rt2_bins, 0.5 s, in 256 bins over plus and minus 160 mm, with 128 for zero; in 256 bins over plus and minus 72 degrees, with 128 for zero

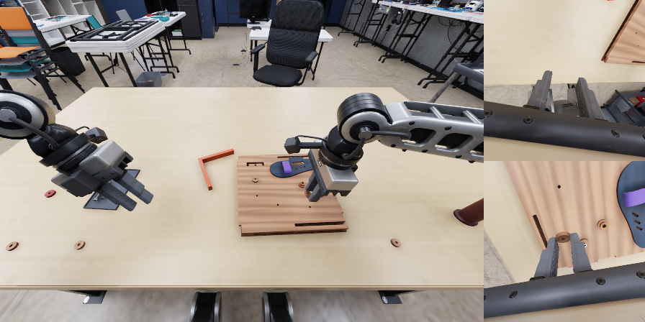R 349 -171 856, 1 5 -100, 100 0 1, 19. L 303 215 897, -13 -45 -88, 12 -89 44, 36. Base. Head 0 47. Camera 119 0 1212, 68 0 -73, 0 -100 0

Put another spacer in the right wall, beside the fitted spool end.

0 129 119 113 78 128 128 230 109 215 101 158 121 138 171 128 128 128 128 128
